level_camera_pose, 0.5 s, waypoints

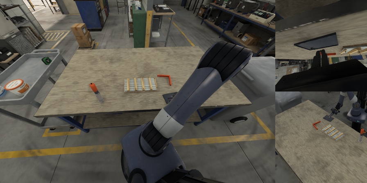R 294 641 427, 10 62 77, -99 17 0, 6. Base. Camera 688, 0 80 61, 100 0 0
R573660357510562577401517500006 B500500500

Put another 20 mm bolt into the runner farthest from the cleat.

R561658359491560579421544457000
